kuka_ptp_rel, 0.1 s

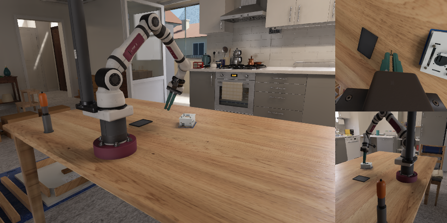R joints 7 39 98 8 66 -65, 391 45 94, -13 38 -91, 37 -84 -40, 6. Camera -507 -701 372, 74 62 -25, 63 -77 -3

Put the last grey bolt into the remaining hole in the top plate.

PTP_REL {A1 1.08, A2 0.60, A3 -0.80, A4 0.65, A5 0.89, A6 3.14}
GRIP(0.0)
